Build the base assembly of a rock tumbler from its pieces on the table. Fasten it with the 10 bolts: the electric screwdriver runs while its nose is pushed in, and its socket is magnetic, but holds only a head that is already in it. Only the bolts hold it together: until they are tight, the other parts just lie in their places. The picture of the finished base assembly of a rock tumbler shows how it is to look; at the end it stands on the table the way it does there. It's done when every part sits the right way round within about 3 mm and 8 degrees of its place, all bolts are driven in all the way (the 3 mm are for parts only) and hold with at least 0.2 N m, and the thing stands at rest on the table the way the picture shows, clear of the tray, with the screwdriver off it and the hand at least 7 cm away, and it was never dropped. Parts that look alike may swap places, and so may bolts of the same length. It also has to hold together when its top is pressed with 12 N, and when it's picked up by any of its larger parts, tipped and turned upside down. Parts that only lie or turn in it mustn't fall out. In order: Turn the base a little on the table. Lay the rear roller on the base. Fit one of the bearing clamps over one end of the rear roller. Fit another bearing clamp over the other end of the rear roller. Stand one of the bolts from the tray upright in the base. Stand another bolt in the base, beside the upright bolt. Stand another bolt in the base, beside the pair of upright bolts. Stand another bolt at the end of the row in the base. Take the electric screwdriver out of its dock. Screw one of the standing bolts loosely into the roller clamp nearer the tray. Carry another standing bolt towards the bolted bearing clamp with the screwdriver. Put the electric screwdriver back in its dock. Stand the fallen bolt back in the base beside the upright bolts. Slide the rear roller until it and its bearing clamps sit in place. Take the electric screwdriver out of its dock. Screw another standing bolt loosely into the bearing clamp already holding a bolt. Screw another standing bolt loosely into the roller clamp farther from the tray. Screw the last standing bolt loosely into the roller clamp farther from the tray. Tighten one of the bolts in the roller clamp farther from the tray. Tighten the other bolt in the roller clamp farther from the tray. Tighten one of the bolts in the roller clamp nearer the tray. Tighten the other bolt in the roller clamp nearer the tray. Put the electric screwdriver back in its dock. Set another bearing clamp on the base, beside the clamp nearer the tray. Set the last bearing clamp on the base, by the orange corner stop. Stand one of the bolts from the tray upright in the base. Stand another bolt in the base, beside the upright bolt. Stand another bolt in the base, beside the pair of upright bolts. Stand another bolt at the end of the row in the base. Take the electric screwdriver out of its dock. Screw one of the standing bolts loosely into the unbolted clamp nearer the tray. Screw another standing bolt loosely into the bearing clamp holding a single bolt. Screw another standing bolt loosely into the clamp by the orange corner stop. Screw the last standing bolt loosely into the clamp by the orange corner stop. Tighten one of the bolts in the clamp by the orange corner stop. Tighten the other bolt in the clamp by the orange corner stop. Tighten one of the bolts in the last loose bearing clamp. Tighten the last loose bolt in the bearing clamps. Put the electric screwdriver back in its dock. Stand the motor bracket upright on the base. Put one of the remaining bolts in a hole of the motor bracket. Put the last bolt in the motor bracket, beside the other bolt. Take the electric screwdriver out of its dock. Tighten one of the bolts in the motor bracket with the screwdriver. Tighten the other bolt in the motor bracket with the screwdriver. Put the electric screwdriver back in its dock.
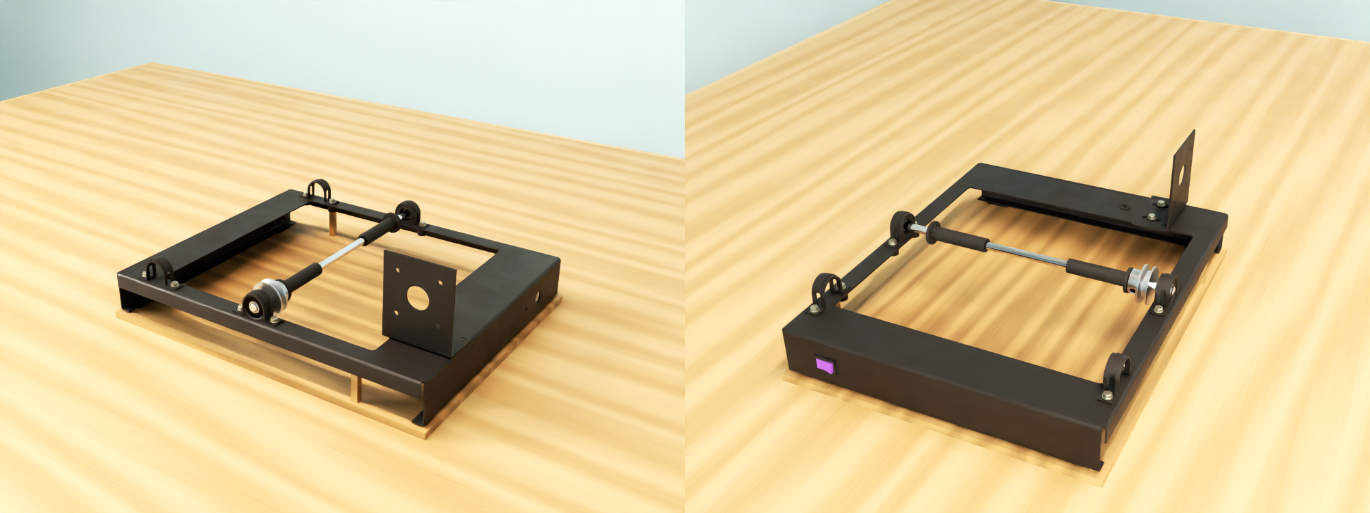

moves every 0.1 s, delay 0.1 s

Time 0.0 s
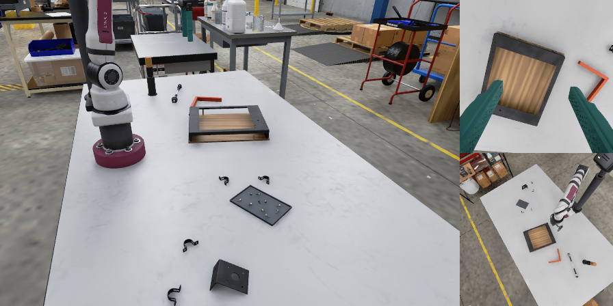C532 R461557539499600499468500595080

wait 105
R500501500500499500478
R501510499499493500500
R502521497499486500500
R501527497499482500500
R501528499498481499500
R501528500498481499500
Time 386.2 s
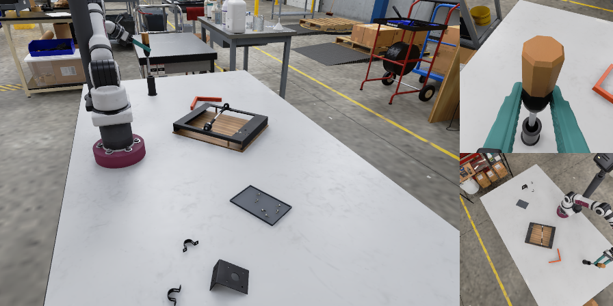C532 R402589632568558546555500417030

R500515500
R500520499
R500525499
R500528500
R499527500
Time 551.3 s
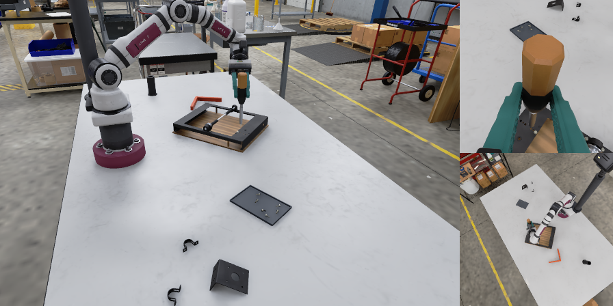C532 R510597501505556417400500494030

R502496528499490501500
R502496540499486501500
R501496546500484501500
R500497550500484501500
R500499551500484500500
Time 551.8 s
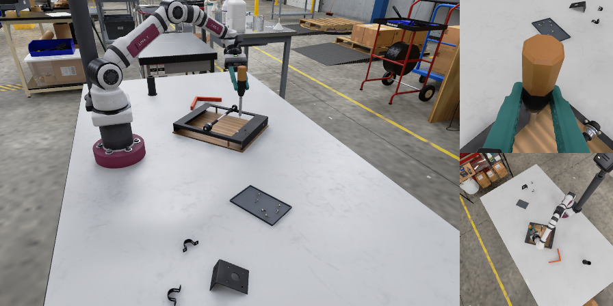C532 R511595519522556420404498473030

R500501550500485500500
R500503549500486500500
R499505544501488499500
R499506539501489499500
R500505531501491499500
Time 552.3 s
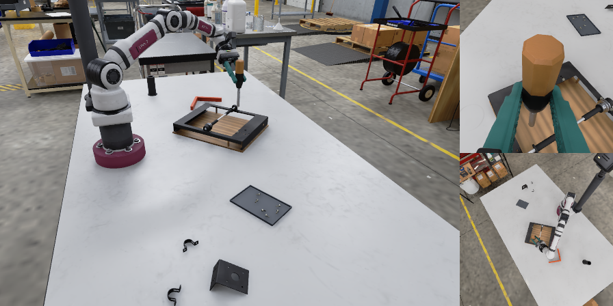C532 R510597544540556427413499451030

R500504524501494499500
R500502515
R500500506501498500500
hold
hold
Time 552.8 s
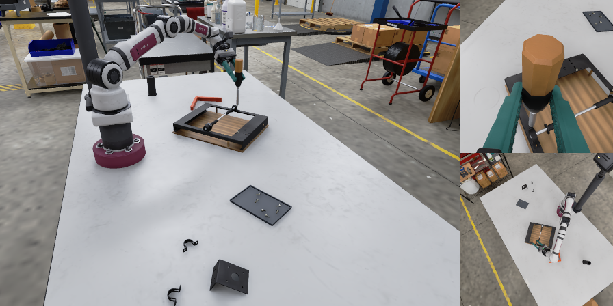C532 R510598552546556432417500444030

hold
hold
hold
hold
hold
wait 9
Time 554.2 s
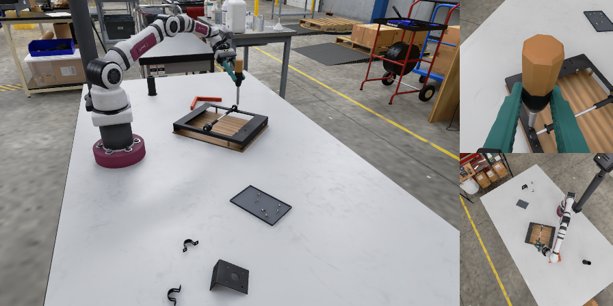C532 R510598552546556432417500444030

hold
hold
hold
hold
hold
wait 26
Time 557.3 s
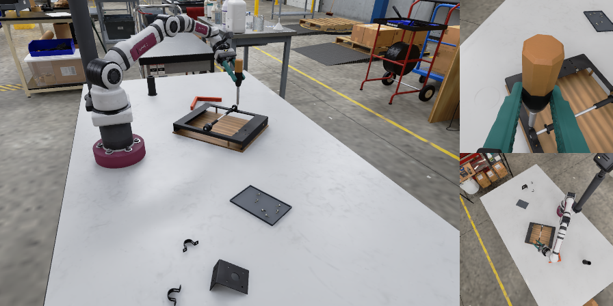C532 R510598552546556432417500444030

hold
hold
hold
hold
hold
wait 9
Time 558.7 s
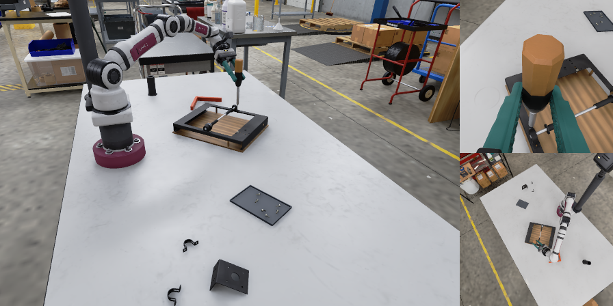C532 R510598552546556432417500444030

hold
R500501501
R500504501
R501506501
R501506501
R500505501
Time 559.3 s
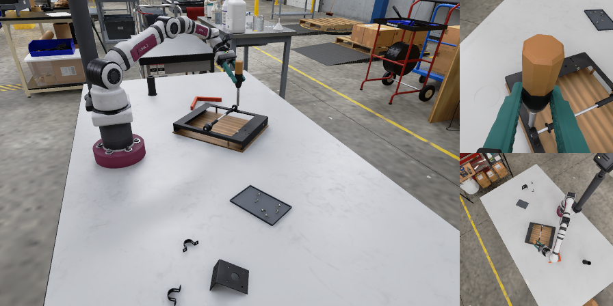C532 R510600552546556432417500444030

R500504501
R500503501
hold
hold
R500499500
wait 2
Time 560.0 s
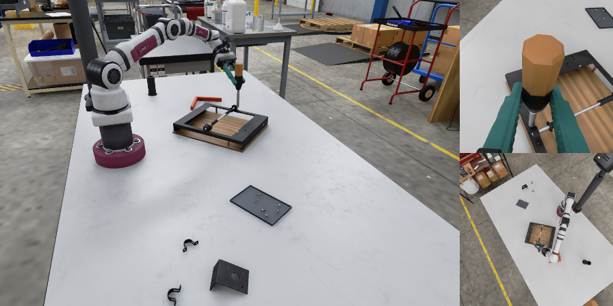C532 R510602553546556432417500444030

hold
hold
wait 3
R500500499
R500501499
R500502500
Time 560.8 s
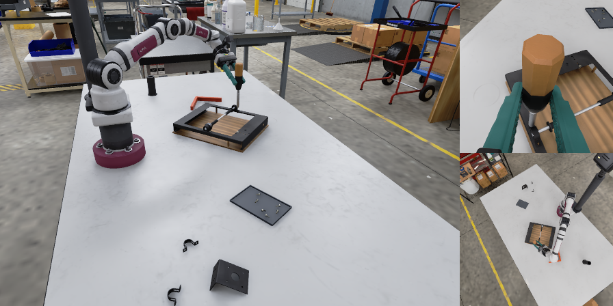C532 R510602553546556432417500444030

R500502500
hold
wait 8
R500500500
R500501500
hold
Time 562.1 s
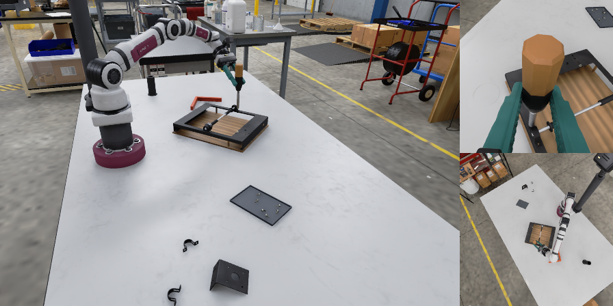C532 R510603552546556432417500444030

R499501500
hold
R500500500
R500500500
R500501500
hold
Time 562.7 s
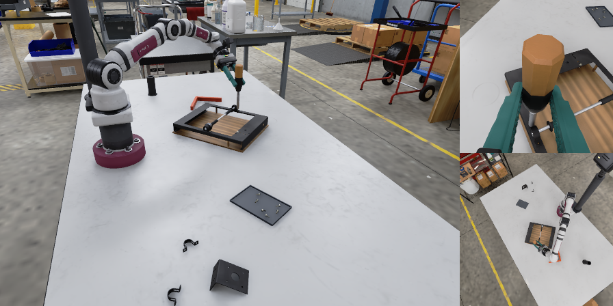C532 R510604552546556432417500444030

R500501500
hold
R500501501
hold
R500500502
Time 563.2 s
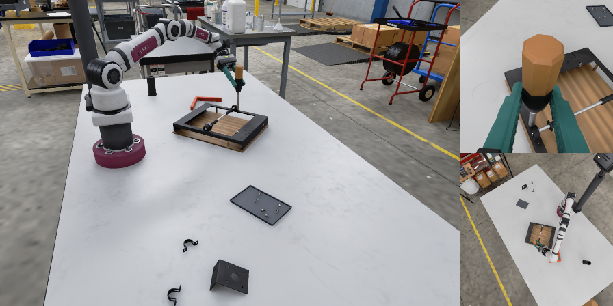C532 R510605552546556432417500444030

R501501501
R501501500
R501501499
R500501499500500499500
R500500499
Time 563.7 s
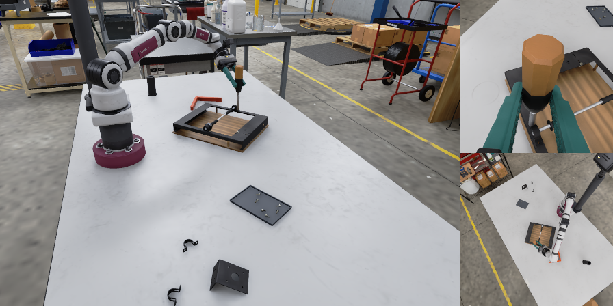C532 R510605553546556431417500444030

R499500499
hold
R499500499
R499500500
hold
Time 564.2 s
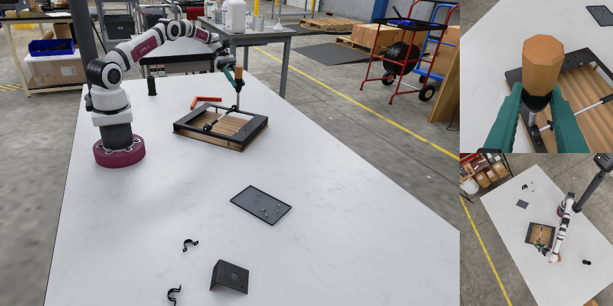C532 R510605552547556432417501444030

R499501501
hold
R500501501
hold
R500500500
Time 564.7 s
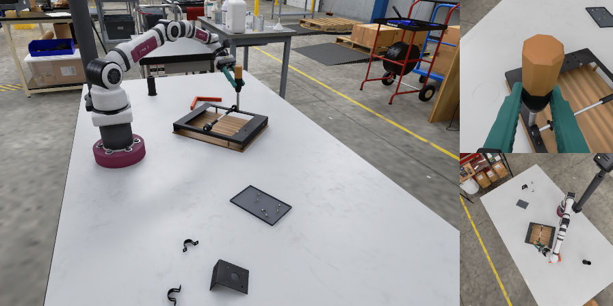C532 R510605553547555431417500444030

R500500499
hold
hold
R500501500
hold
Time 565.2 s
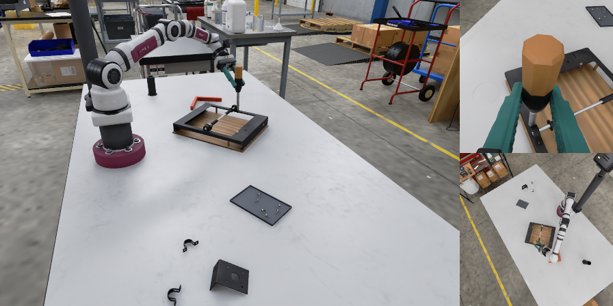C532 R510605553547556431417500444030

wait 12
R500502500
R500503500
R500504500
R500504500
R500504500
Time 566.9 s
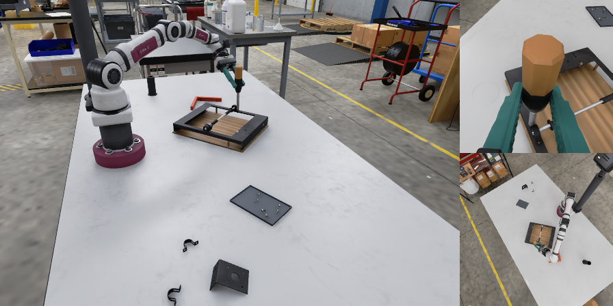C532 R510605553547556431417500444030

hold
R500504499
hold
hold
hold
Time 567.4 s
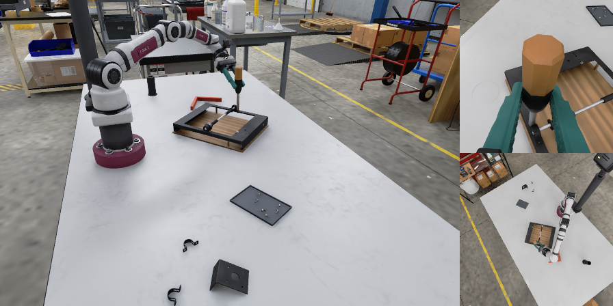C532 R510606553547556431417501444030

hold
hold
hold
R500498500
R500486500
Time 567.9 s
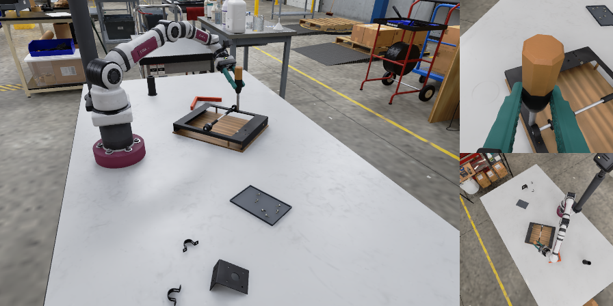C532 R510606553547556431417501444030

R500480500
R500485500
hold
hold
hold
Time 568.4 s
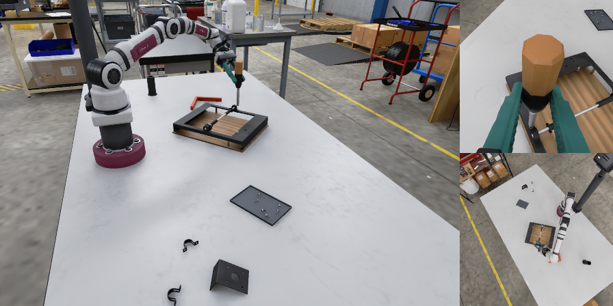C532 R510600553547556431417500444030

R500499500
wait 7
R500498500
R500490500
R500480500
R500483500
hold
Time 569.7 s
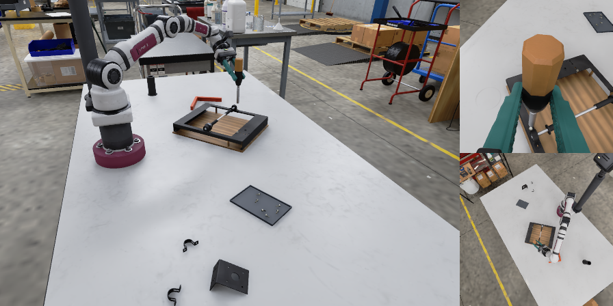C532 R510596553547556432417500444030

hold
hold
R500499500
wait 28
R500499494499501500500
R500498480498502501500
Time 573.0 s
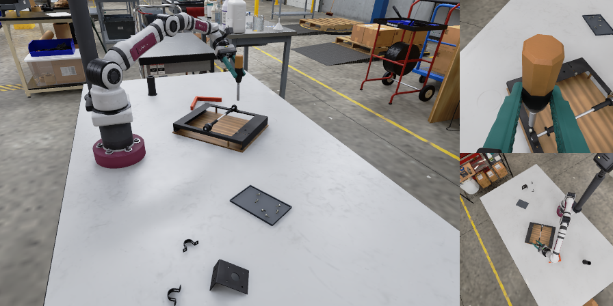C532 R510594553547556431417500444030

R499497467497503502500
R499496458497504502500
R499497452497506501500
R498499448498507500500
R496501447500508500500
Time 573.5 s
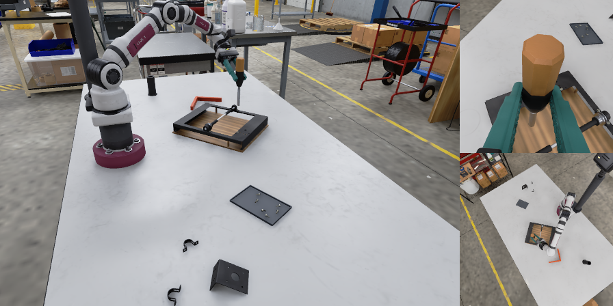C532 R510594535542554427414496449030

R494503448501509500500
R494504452502509499500
R496504460502508499500
R497504468502507499500
R498504474502506499500
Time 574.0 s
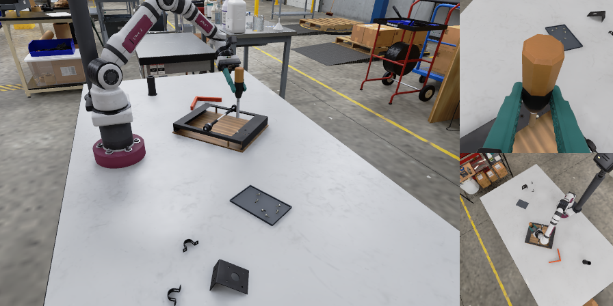C532 R509595511533555423408499460030

R498503482501505500500
R499501491
hold
hold
hold
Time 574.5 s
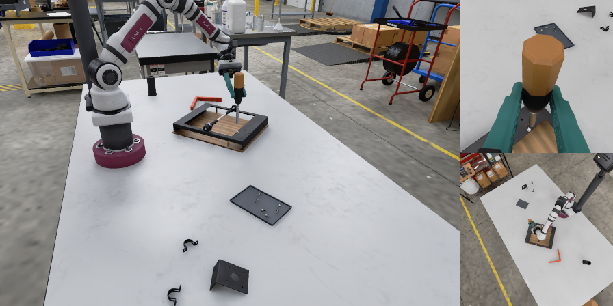C532 R508597501527557422405500467030

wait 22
R500503501
R500509501
R501512501
R501512501
R501510502
R500508501
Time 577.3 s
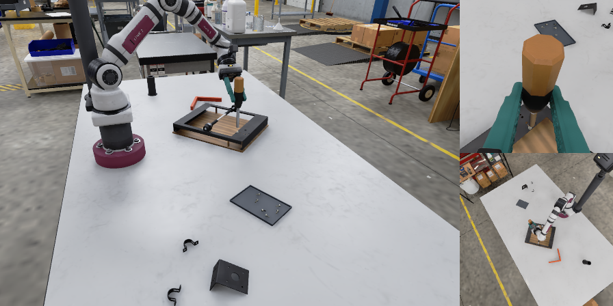C532 R508602502527556422405500467030

R500506501
R500504501
R501502501
hold
R500500500
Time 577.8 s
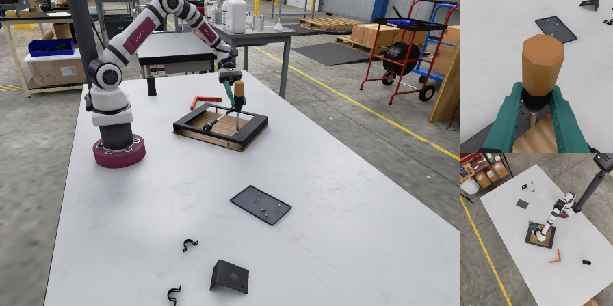C532 R508605502527556422405500467030

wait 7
R500500500
hold
R500500500
R500501500
hold
hold
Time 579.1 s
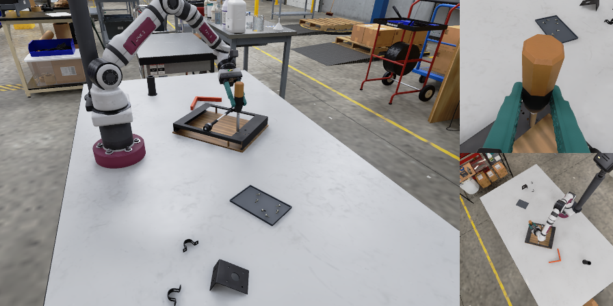C532 R508605502527557422405500467030

R500500500
R501501500
R500501501
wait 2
R499501500
hold
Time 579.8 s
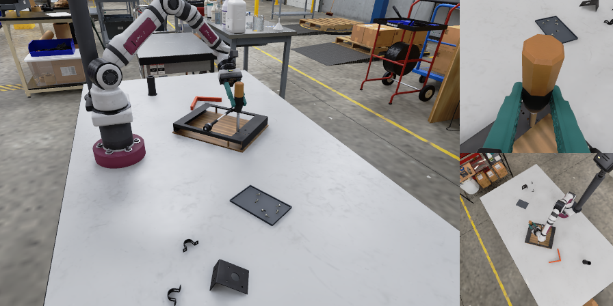C532 R508606502527556422405500467030

R499500500
R500500499
hold
hold
R501501500
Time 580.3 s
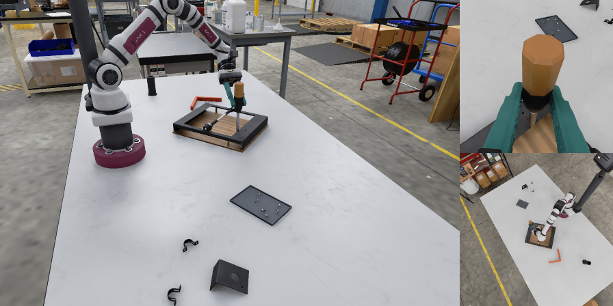C532 R508606502527557422405500467030

hold
R500500500500500499500
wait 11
R500501500
hold
R500502500
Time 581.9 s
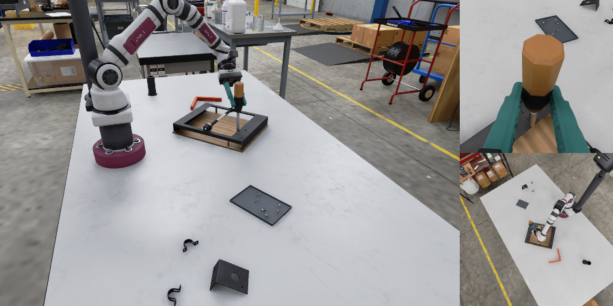C532 R508606502527556422405500467030

hold
R500502500
R500502500
hold
R500502500
R500503500
hold
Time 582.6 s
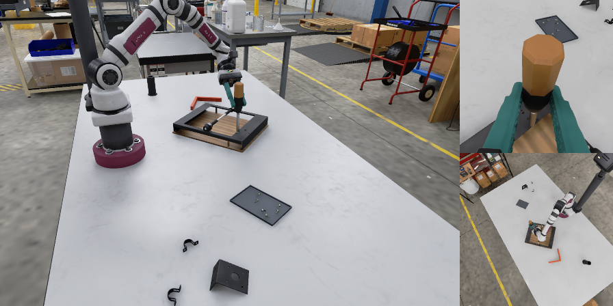C532 R508606502527556422405500467030

hold
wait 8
R500500500
R500499500
R500497500
R500495500
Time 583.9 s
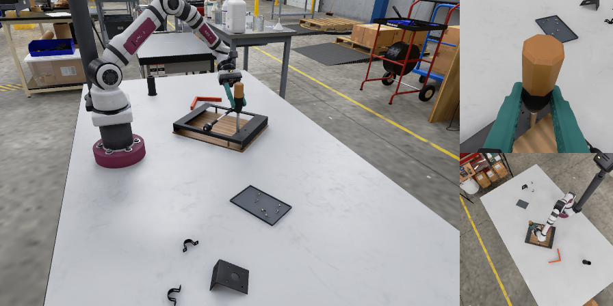C532 R508606502527556422405500467030

R500491500
R501488500
R501484500
R500480500
R500482500
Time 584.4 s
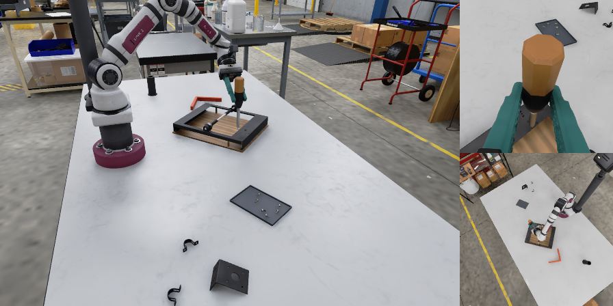C532 R508600502527557422405500467030

hold
hold
hold
hold
hold
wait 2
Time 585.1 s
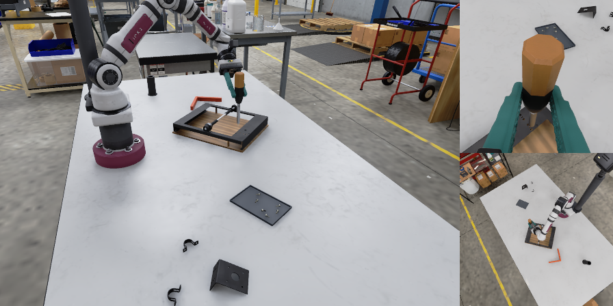C532 R509597502527556422405500467030

hold
hold
hold
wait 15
R500499501
R498497510499498500500
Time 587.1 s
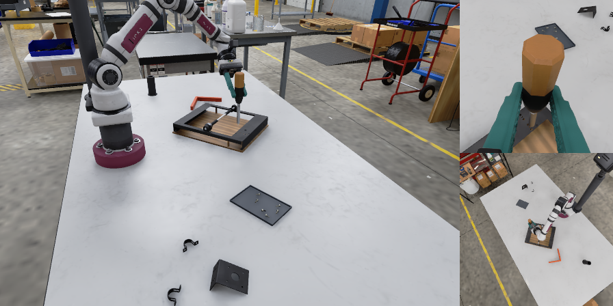C532 R509597502527556422405500467030

R497495523498495501500
R496494534498493501500
R496495539498492501500
R497497543498491501500
R497499547498492501500
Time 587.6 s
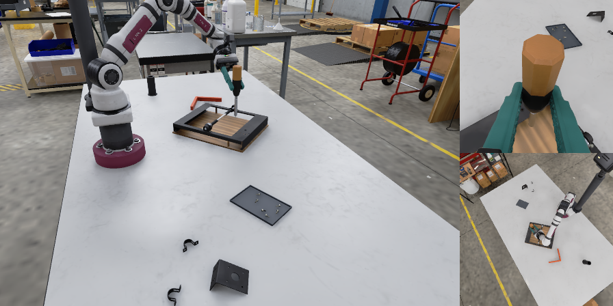C532 R507594517534554423409498458030

R497500549499492500500
R496502549500493500500
R496504545501494500500
R495505541502495499500
R496505535503496499500
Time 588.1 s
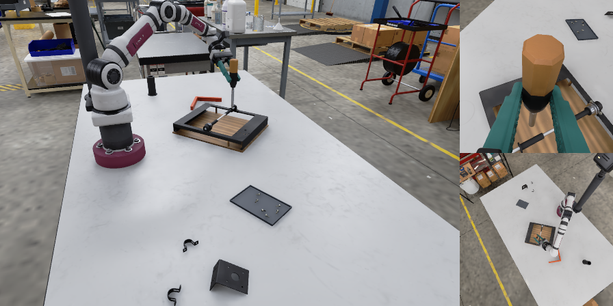C532 R504596542543554428415497447030

R497505529503497499500
R497505523502497499500
R498505519502498499500
R499503512
hold
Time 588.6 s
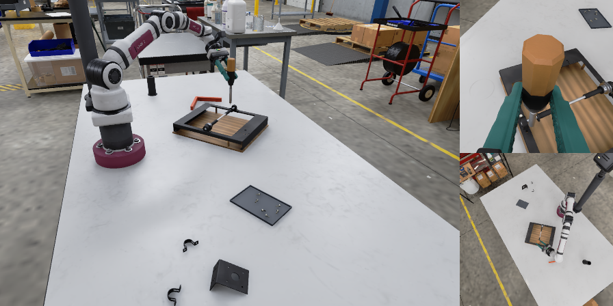C532 R502598555546557432417500444030

R500500501500499500500
hold
R500499500
hold
hold
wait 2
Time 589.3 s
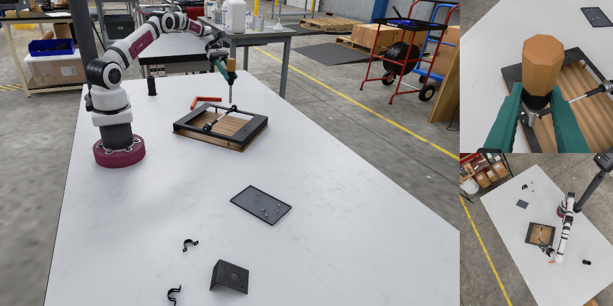C532 R502598556547557432418500443030

hold
hold
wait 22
R501502501
R501506502
R501507502
